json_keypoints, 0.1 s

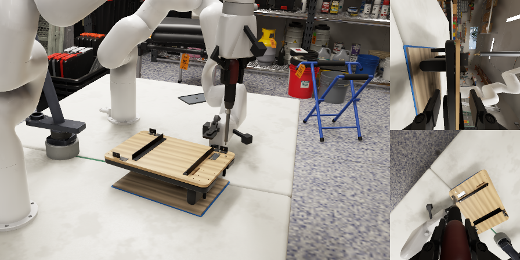R 516 -7 325, 1 -3 -100, -70 -71 1, 34. L 457 61 86, -13 -99 -2, -2 -1 100, 50. Camera 670 -1010 610, -22 89 -40, 96 26 5
{"right": {"points": [514.9, -4.0, 444.9, 534.5, 12.1, 324.6, 496.9, -26.2, 325.3]}, "left": {"points": [472.7, 180.4, 87.9, 456.2, 61.0, 120.8, 457.4, 62.0, 51.1]}}

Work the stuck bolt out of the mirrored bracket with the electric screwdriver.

{"right": {"points": [514.8, -4.0, 445.9, 522.7, 0.1, 325.8, 508.7, -14.2, 326.1]}, "left": {"points": [472.7, 180.4, 87.9, 456.2, 61.0, 120.8, 457.4, 62.0, 51.2]}}
